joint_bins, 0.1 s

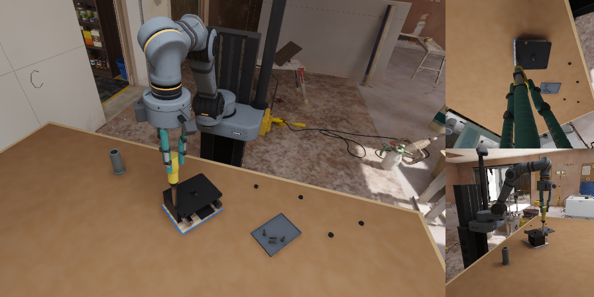R joints 3 -5 21 65 -40 117 46, 577 4 273, -1 -1 -100, -99 -12 1, 34. Torso joints 640. Base. Camera 999 224 704, -76 -16 -63, -26 96 8

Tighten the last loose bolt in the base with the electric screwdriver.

128 128 127 130 129 125 130 0 128 128 128 128
